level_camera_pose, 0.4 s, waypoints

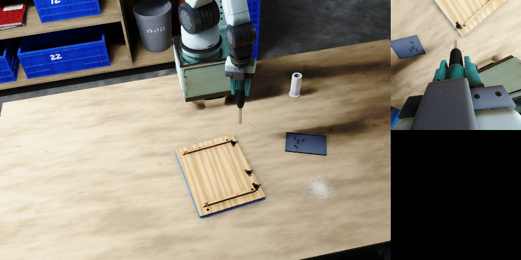R 95 933 1100, 1 100 0, -98 1 22, 36. Camera 1173, -5 71 70, 100 6 0
R524733525501600500402501522036

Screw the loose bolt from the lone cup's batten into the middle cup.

R513742518500600500409500542000
